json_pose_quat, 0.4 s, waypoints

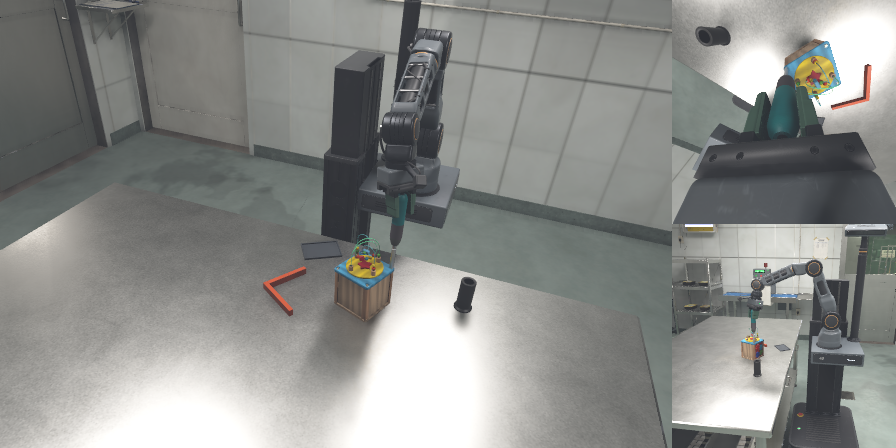R 100 -464 292, 15 -15 -98, -68 -74 1, 30. Base. Camera 270 -1441 872, -27 80 -54, 94 35 5
{"arm": {"position": [0.100, -0.464, 0.292], "rotation": [0.043, 0.926, -0.361, 0.099], "gripper": 0.030}, "base": [0.000, 0.000, 0.000]}

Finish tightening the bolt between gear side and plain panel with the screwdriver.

{"arm": {"position": [0.101, -0.464, 0.288], "rotation": [0.042, 0.926, -0.361, 0.101], "gripper": 0.000}}
